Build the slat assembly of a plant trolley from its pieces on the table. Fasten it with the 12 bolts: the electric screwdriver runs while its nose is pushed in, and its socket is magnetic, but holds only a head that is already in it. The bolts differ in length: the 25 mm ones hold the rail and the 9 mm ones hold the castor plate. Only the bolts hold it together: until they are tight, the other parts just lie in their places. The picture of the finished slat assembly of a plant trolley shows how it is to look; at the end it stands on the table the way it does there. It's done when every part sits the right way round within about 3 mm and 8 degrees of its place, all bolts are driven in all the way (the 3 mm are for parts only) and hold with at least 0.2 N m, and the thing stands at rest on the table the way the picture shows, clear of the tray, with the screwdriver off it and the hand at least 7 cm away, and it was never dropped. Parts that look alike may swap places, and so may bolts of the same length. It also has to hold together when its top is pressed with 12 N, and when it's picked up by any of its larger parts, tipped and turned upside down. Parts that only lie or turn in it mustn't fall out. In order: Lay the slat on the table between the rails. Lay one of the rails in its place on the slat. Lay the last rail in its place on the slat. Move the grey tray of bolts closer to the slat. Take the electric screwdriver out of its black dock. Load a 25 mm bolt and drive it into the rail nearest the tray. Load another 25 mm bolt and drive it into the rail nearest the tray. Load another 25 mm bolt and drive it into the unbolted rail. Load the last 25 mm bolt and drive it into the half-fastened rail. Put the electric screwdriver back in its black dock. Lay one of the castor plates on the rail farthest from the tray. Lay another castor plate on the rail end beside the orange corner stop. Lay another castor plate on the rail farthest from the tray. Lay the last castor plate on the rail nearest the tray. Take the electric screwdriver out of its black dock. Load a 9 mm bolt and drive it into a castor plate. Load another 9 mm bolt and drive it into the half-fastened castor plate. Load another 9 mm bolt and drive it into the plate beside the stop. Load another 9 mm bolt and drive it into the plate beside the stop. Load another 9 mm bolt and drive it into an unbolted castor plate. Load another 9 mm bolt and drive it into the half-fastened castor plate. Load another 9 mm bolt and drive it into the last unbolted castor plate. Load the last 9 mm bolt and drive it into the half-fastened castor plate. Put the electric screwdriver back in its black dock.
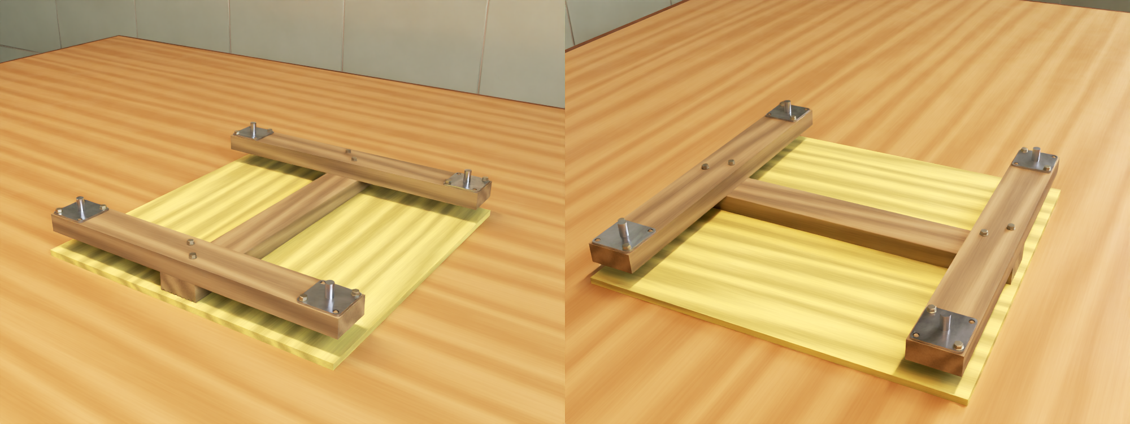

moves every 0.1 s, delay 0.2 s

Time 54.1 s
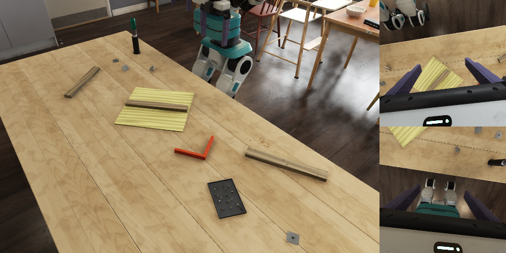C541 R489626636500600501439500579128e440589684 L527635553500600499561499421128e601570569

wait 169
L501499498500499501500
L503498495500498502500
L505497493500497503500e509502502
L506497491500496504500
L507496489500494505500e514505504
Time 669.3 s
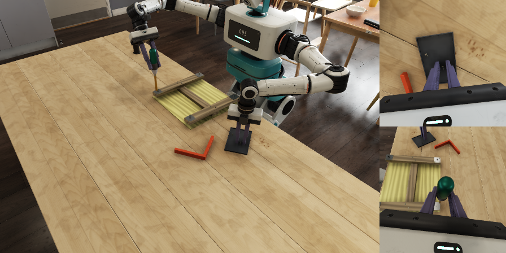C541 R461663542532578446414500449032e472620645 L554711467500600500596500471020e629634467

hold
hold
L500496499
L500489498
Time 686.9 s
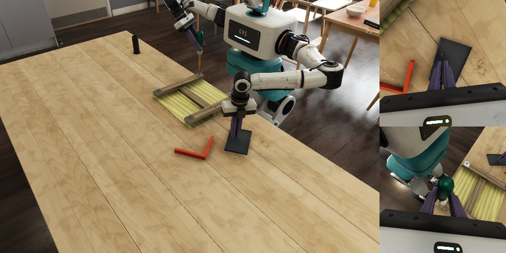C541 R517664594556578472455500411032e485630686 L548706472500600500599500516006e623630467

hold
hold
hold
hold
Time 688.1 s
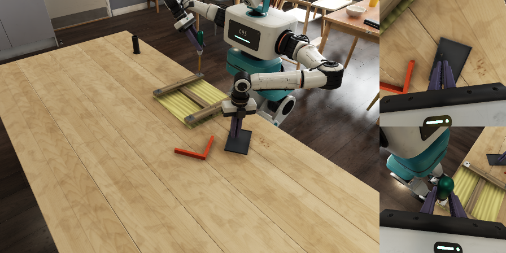C541 R517664594556578472455500411032e485630686 L548706472500600500599500516006e623630467

hold
hold
hold
hold
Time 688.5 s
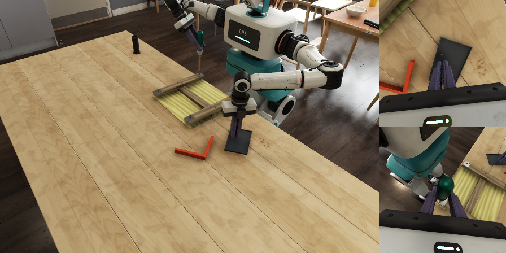C541 R517664594556578472455500411032e485630686 L548706472500600500599500516006e623630467

hold
hold
hold
hold
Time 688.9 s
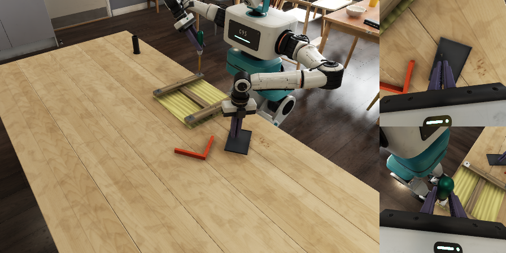C541 R517664594556578472455500411032e485630686 L548706472500600500599500516006e623630467

hold
hold
hold
hold
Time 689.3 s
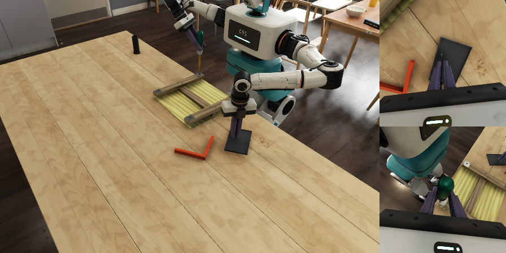C541 R517664594556578472455500411032e485630686 L548706472500600500599500516006e623630467

hold
hold
hold
L500500501
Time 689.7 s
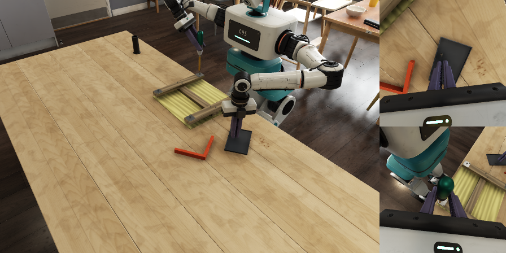C541 R517664594556578472455500411032e485630686 L548706472500600500599500516006e623630467

R501501501 L500502503
R502503502 L500504506
R502504502 L500506507
R501504502 L499507505
